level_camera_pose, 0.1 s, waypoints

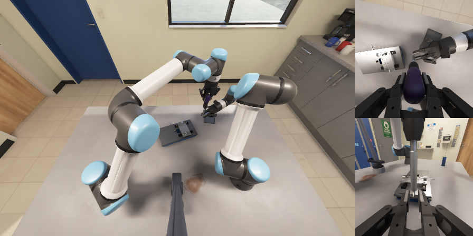R 218 741 590, -85 14 -50, -51 1 86, 18. L 200 549 581, 0 100 0, 98 0 20, 34. Camera 1616, 0 80 60, 100 0 0
R554685397415514450449501586018 L550637395500600500598500520034

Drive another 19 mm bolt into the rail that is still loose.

R561686402424546454449501586018 L550637395500600500598500521025
